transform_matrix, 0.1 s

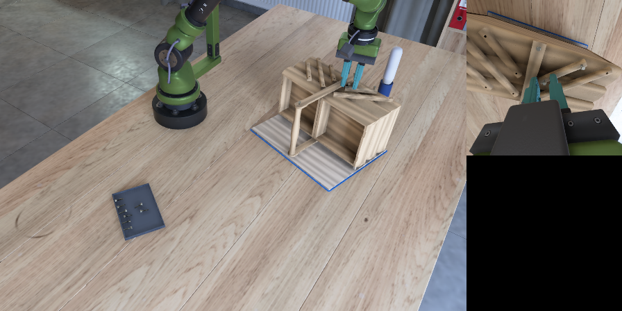R 453 177 954, 0 0 -100, 98 19 0, 20. Camera 708 -728 1533, -41 59 -69, 82 57 1
matrix: -0.194 0.981 -0.003 0.453 0.981 0.194 0.002 0.177 0.003 -0.003 -1.000 0.954; gripper: 0.020

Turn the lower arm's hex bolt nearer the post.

matrix: -0.604 0.797 -0.004 0.453 0.797 0.604 0.001 0.177 0.003 -0.003 -1.000 0.954
